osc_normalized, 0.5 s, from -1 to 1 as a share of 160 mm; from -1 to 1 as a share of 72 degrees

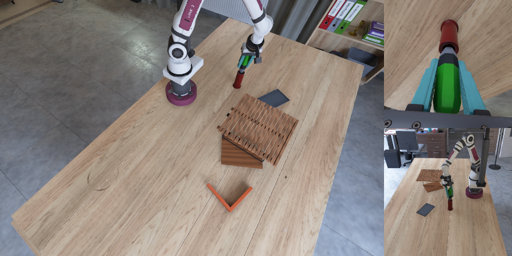R 222 238 145, -17 24 -96, -82 -58 0, 31. Camera 410 -489 725, -28 41 -87, 82 57 0

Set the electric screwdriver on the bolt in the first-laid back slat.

[0.017, -0.008, 0.568, 0.000, -0.002, -0.008, 0.48]
